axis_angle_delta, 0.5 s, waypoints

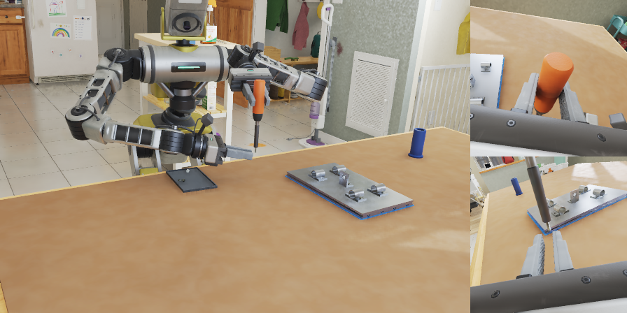R 526 57 835, 20 96 -18, 98 -20 0, 14. L 541 76 989, 92 -7 -39, -7 -100 0, 30. Base. Camera 1709 -435 1285, -88 34 -34, 34 94 4

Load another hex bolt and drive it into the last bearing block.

right position: -0.7 -7.4 -0.4; rotation: -0.84 0.52 -0.17 33.4
left position: 9.6 9.6 0.8; rotation: -0.02 -0.02 -1.00 7.7; gripper: 2.0
base: 0.0 0.0 0.0
